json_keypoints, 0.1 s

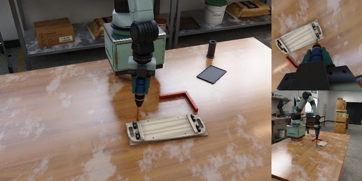R 395 -98 939, 4 -6 -100, -33 -94 5, 36. Camera 1178 -361 1541, -77 24 -59, 30 95 0
{"arm": {"points": [389.7, -90.5, 1058.3, 403.9, -71.6, 937.4, 385.2, -124.5, 940.0]}}

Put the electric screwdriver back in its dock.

{"arm": {"points": [382.8, -54.0, 1054.5, 398.3, -54.9, 933.3, 382.7, -98.3, 940.6]}}
